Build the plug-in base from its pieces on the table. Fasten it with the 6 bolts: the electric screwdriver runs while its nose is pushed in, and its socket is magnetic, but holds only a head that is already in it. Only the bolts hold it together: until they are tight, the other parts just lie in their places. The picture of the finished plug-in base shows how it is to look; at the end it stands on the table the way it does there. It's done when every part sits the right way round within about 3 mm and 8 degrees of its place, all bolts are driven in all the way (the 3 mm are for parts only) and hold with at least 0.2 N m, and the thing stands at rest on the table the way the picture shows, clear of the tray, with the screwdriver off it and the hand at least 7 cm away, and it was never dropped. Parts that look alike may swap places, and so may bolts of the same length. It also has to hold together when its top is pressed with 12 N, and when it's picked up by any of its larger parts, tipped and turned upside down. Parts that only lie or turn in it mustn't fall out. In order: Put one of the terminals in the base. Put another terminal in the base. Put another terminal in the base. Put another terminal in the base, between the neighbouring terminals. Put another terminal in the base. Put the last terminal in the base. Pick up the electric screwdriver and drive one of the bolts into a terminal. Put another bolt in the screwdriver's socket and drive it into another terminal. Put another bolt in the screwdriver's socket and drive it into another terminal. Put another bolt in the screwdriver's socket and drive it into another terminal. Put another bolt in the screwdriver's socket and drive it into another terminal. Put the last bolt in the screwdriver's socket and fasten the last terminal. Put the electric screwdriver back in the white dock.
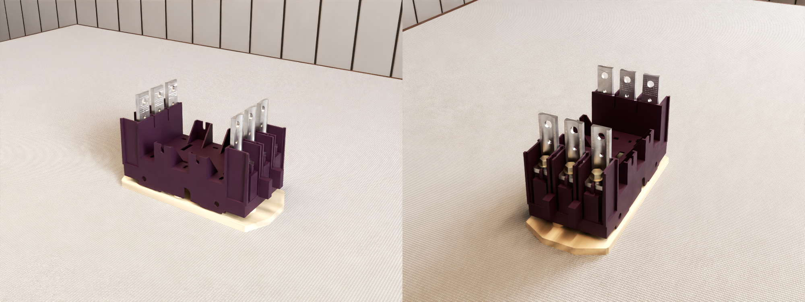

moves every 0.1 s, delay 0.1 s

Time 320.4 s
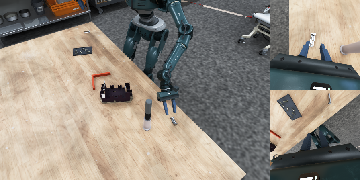C548 R401655593526597501494500600028e392622665 L551714395520572433404499471036e574646493

L504503499
hold
hold
hold
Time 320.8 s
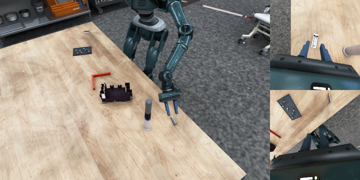C548 R401655593526597501494500600028e392622665 L553715395521571433405499470036e574646493

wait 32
L500501500
L500503499
L501507498
L501511497
L501513496
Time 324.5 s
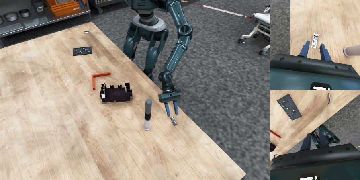C548 R401655593526597501494500600028e392622665 L554717394521571433405499470036e573647493

L501513496500501500500
L501511496
L501507497
hold
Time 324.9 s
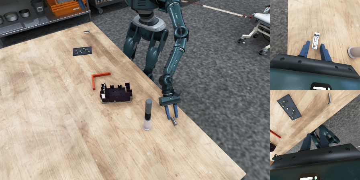C548 R401655593526597501494500600028e392622665 L554722393520571433404499471036e568651493

hold
L500501500500500500464
hold
hold
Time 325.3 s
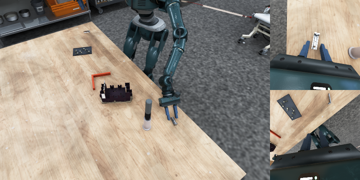C548 R401655593526597501494500600028e392622665 L554723392520571432404499471034e567651493

hold
hold
hold
hold
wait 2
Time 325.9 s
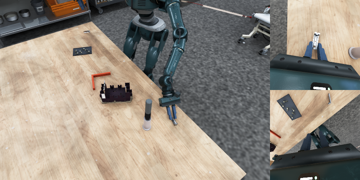C548 R401655593526597501494500600028e392622665 L554723392520571432404500471017e567651493

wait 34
L500499500
L500497500
L499492501500499503500
L496487503501498506500
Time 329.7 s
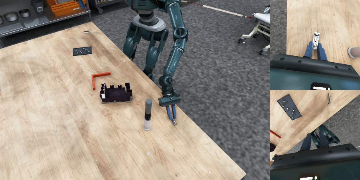C548 R401655593526597501494500600028e392622665 L554722392520571433404499471017e568651493

L490484507502496511500e517486499
L484482511503494516500
L477482516505492521500
L471481520507491524500
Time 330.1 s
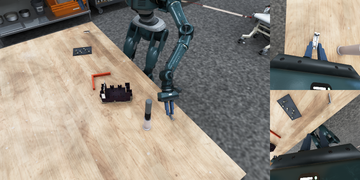C548 R401655593526597501494500600028e392622665 L548715396510576436409482464017e575646493

L468481522508490525500
L467480524509489526500
L466481526510489525500e514491503
L465481528512489524500
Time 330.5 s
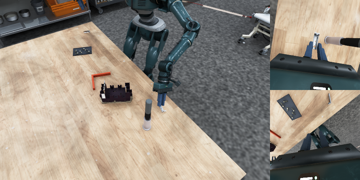C548 R401655593526597501494500600028e392622665 L535706406489583445428456447017e583642495

L465480527513489523500
L465480526514488523500
L465482525516488522500
L465484525517489521500
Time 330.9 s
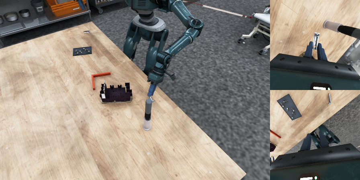C548 R401655593526597501494500600028e392622665 L519698417468585458456448427017e587640496

L465485526518489520500
L465485526518489519500
L465485525519489518500e494500498
L466487524521490517500
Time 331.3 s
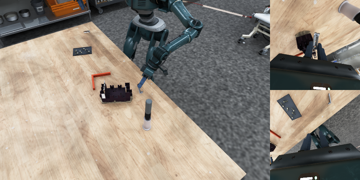C548 R401655593526597501494500600028e392622665 L504691428449582473483460410017e586641496

L469491523521491515500
L473497521520491514500
L478500518518492512500
L485502513514495509500
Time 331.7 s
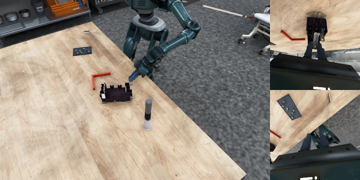C548 R401655593526597501494500600028e393621665 L491688437434574489503488401017e583643495

L491504508509497505500
L496504504505498503500
hold
hold
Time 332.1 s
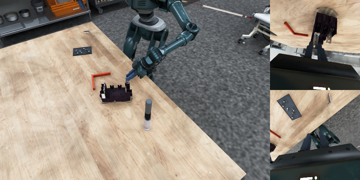C548 R401655593526597501494500600028e393621665 L488689440429570495508501400017e581645495

hold
L500500500
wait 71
L500501500
L500502500
L500504500
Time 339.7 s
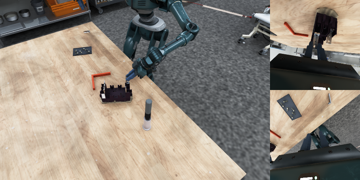C548 R401655593526597501494500600028e393621665 L488689440429570495508500400017e581646495

L499505500500501500500
L499506500
L499506500
L499506501
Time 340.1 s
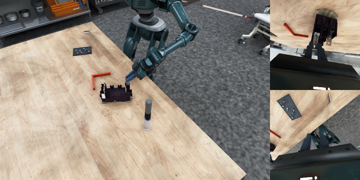C548 R401655593526597501494500600028e393621665 L488692440429570496507500400017e580646495

L500506500
L500506500499500499500
L499505499
L499505499500500500500
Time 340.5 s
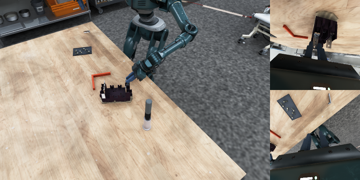C548 R401655593526597501494500600028e393621665 L488694440430571495507500400017e580647495

L499505499
L499505500
L500505500
L500506500
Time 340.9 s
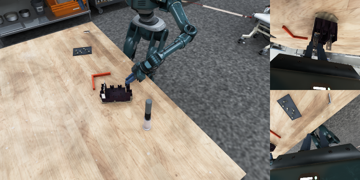C548 R401655593526597501494500600028e393621665 L487696440429571495507500400017e579648495

L500507500
L500506500
hold
hold
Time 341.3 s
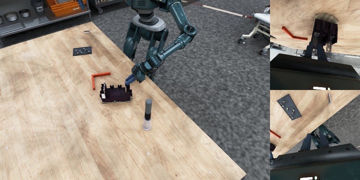C548 R402655593526597501494500600028e393621665 L487698440429570495507500400017e579649496

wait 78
L501503500500500499515
L501503500500500499511
L500503500
Le500497498
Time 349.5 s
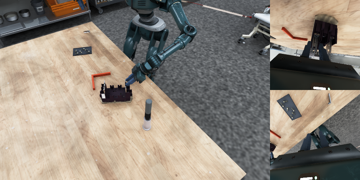C548 R401655593526597501494500600028e393622665 L487699440429571495507500400028e579649496

hold
hold
hold
hold
hold
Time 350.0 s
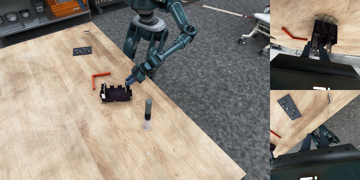C548 R401655593526597501494500600028e392622665 L487699440430571495507500400028e579649495

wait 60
R501500501500500500496 L500499500
R504499503500498500500 L500497500
R509497507499496499500 L501494500500500501500
R517495514498491497500 L502492500
R523495520497486496500 L503490500
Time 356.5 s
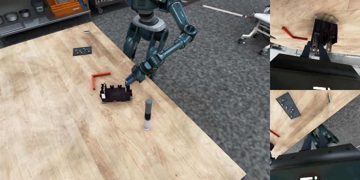C548 R403655595526597502491501600024e393622666 L487697440429570495507500400028e579648495

R524496523495480495500 L504486500
R522499524494477494500 L507484501500500499500
R518503524493475493500 L510483505500500498500
R513506522493474492500 L514483508500500496500
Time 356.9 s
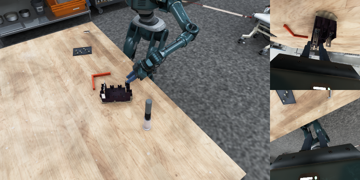C548 R413653604532595503465509593024e397623674 L489692441429571495507500400028e582646495

R508508520492473492500 L519483512501500495500
R505509518491474492500 L523482514501500494500
R503510516491475492500 L524481515500500494500
R501512515490474492500e508506510 L524482515500500494500
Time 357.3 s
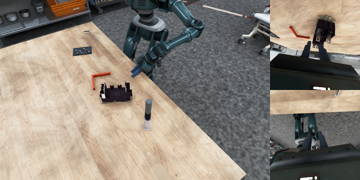C548 R417656613541591506434525571024e403625682 L497684445434575495507500400028e590641497

R500513513490474492500 L524482515501500494500e520485509
R499513512489475491500e507504507 L525481515501500494500
R498514512488476491500 L525480515501500495500e518485510
R497515512488476491500e505504505 L525481516501500494500
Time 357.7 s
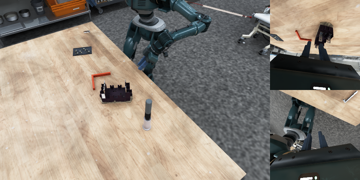C548 R417662619550586510418543537024e406626686 L507676452441581495507499400028e599635501

R495515510487476491500 L525479515500501494500
R493517510487477491500 L527482516501501494500
R492516509486477491500 L527481516501500495500e517486514
R492517509485477490500e499501499 L527483516501500494500
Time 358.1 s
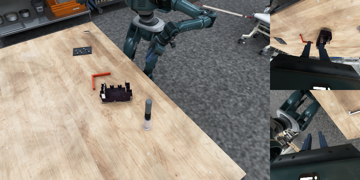C548 R415668623558581513419558498024e408627687 L518668459448585496507500400028e606630506

R491517508485478490500 L524483514500500494500e512491511
R490518507485478490500e496503496 L521483513501500494500
R490519506484479490500 L519484512501500495500e509492509
R489520506483479490500 L517488511501501496500
